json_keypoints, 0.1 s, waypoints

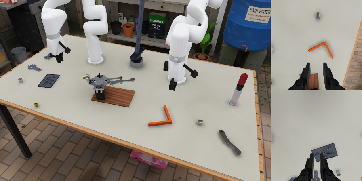R 384 -384 186, -1 0 -100, 99 -13 -1, 15. L 433 368 231, 0 0 -100, 100 6 0, 32. Camera 1285 499 881, -72 -28 -64, -37 93 0
{"right": {"points": [385.0, -383.8, 305.6, 366.7, -381.6, 185.7, 401.7, -386.0, 185.5]}, "left": {"points": [433.7, 367.2, 351.1, 458.9, 369.3, 231.0, 407.4, 366.0, 231.2]}}

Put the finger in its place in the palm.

{"right": {"points": [383.2, -399.7, 293.3, 365.7, -394.3, 173.4, 399.8, -403.8, 173.2]}, "left": {"points": [437.1, 389.0, 337.6, 462.1, 394.0, 217.6, 411.5, 383.7, 217.7]}}
